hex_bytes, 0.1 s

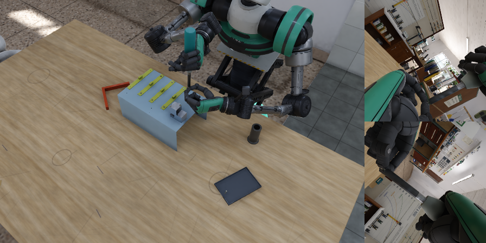R -36 628 717, -90 8 -42, 42 10 -90, 0, tips 15 52 119, 23 43 123, 5 36 118, -9 39 72, -22 37 69. L 13 745 746, -71 -22 66, 68 0 73, 0, tips 17 -39 106, 19 -52 108, 7 -44 67, -10 -41 60, -21 -41 54. Base. Camera 1013, -1 78 62, 100 1 0

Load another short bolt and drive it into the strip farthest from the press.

80D7E980187D803808FFF800800800800800800800800800800800800800800800800800800800800800FFF800800800800800800800800800800800800800800800800800800
